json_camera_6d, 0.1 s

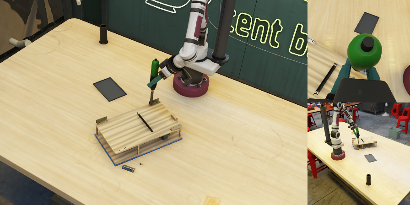R -3 -83 1774, -54 39 74, 56 -49 67, 30. Camera 1301, 5 -75 -66
{"arm": {"position": [-0.003, -0.083, 1.774], "rotation": [-0.627, -0.777, -0.051, 0.557, -0.493, 0.668], "gripper": 0.030}}

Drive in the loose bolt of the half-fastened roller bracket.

{"arm": {"position": [-0.007, -0.082, 1.772], "rotation": [-0.634, -0.773, -0.033, 0.581, -0.504, 0.639], "gripper": 0.000}}
